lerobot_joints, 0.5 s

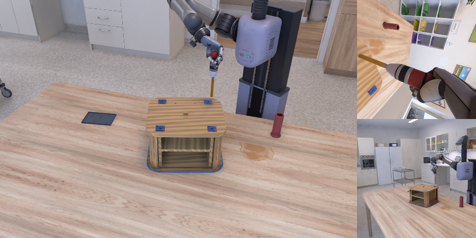R joints 130 43 65 113 -29 -30 -102, 453 66 382, 61 44 -66, -58 81 0, 0, tips 16 43 100, 17 47 106, 4 36 99, -11 40 102. Torso joints 782. Base. Camera 1387 764 912, -60 -57 -56, -69 72 1
{"j1.pos": 130.1, "j2.pos": 42.8, "j3.pos": 64.6, "j4.pos": 112.7, "j5.pos": -28.8, "j6.pos": -30.3, "j7.pos": -102.0, "grip.pos": 0, "thumb_x.pos": 15.8, "thumb_y.pos": 43.1, "thumb_z.pos": 99.8, "index_x.pos": 17.3, "index_y.pos": 46.6, "index_z.pos": 105.6, "middle_x.pos": 4.4, "middle_y.pos": 35.6, "middle_z.pos": 99.4, "ring_x.pos": -10.6, "ring_y.pos": 40.2, "ring_z.pos": 102.4, "t1.pos": 781.9, "forward.pos": 0.0, "left.pos": 0.0, "turn_left.pos": 0.0}

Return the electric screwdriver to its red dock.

{"j1.pos": 130.7, "j2.pos": 42.5, "j3.pos": 64.5, "j4.pos": 113.1, "j5.pos": -28.9, "j6.pos": -30.1, "j7.pos": -101.4, "grip.pos": 0, "thumb_x.pos": 23.0, "thumb_y.pos": 66.8, "thumb_z.pos": 84.2, "index_x.pos": 16.4, "index_y.pos": 16.6, "index_z.pos": 87.6, "middle_x.pos": 4.4, "middle_y.pos": 35.6, "middle_z.pos": 99.4, "ring_x.pos": -10.6, "ring_y.pos": 40.1, "ring_z.pos": 102.4, "t1.pos": 782.0, "forward.pos": -40.1, "left.pos": 30.2, "turn_left.pos": 0.1}
